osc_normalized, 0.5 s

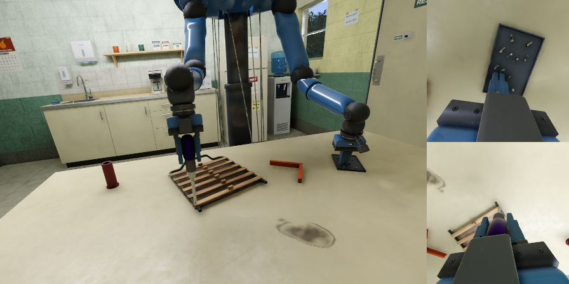R 692 -225 180, 19 4 -98, 18 -98 0, 40. L 469 357 18, -24 7 -97, 26 97 0, 2. Base. Camera 1224 -130 412, -94 -4 -33, -2 100 -8

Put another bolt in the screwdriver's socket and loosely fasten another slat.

[0.001, -0.002, -0.015, 0.000, 0.000, 0.000, 0.36, 0.000, 0.000, 0.000, 0.000, 0.000, 0.000, 1.00, 0.000, 0.000, 0.000]
